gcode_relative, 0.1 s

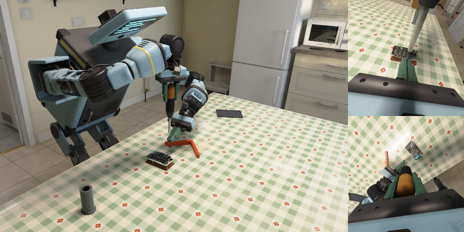R 493 -20 1034, -1 0 -100, -45 -89 0, 34. L 491 -7 840, 6 -88 -47, -100 -6 0, 2. Base. Camera 1109 -866 1429, -52 74 -41, 81 59 3

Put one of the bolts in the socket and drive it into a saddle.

T1 G91 G1 X0.0 Y0.0 Z0.0 A0.0 B0.0 C4.1 S0.0
T2 G91 G1 X0.0 Y0.0 Z0.0 A0.0 B0.0 C0.0 S0.2
